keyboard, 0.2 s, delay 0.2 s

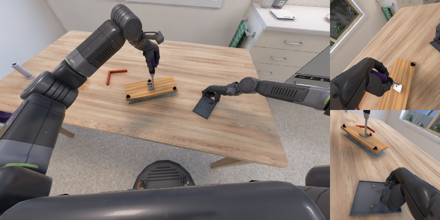R 241 521 388, -27 95 -15, -54 -2 84, 2, tips 17 35 106, 18 59 107, 6 43 74, -10 40 66, -22 39 60. L -58 348 473, -2 100 -7, -45 -7 -89, 20, tips 16 -29 123, 23 -61 124, 6 -67 124, -11 -43 57, -22 -42 51. Base. Head -3 53. Camera 556, 0 85 53, 100 0 0

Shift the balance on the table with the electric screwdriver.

R> x1 L> a1 s1 e6 x15 thumb -1 0 -1
